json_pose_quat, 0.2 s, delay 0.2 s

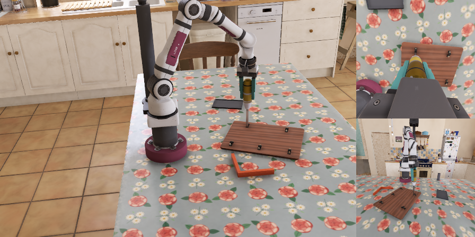R 358 134 161, 3 6 -100, 92 -40 1, 36. Camera 45 -1306 819, 1 89 -46, 100 -4 -7
{"arm": {"position": [0.358, 0.134, 0.161], "rotation": [0.016, -0.837, -0.546, -0.029], "gripper": 0.036}}

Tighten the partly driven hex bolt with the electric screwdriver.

{"arm": {"position": [0.358, 0.134, 0.157], "rotation": [0.016, -0.837, -0.547, -0.030], "gripper": 0.026}}
